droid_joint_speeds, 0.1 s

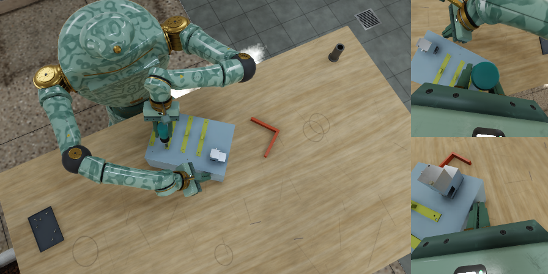R joints 112 6 -104 65 143 -49 150, 626 122 129, 7 71 -71, 100 -10 0, 2. L joints 123 27 -69 120 131 -117 111, 461 40 294, 41 -22 -89, -41 -91 4, 33. Torso joints 180. Base. Camera 864 8 1384, -29 13 -95, 43 90 0

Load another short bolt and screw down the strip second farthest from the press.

[0.01, 0.02, 0.00, 0.03, -0.01, 0.01, 0.00, 1.00, 0.18, -0.16, -0.14, -0.01, 0.04, -0.07, 0.13, 0.99, 0.000, 0.000, 0.000, 0.00]
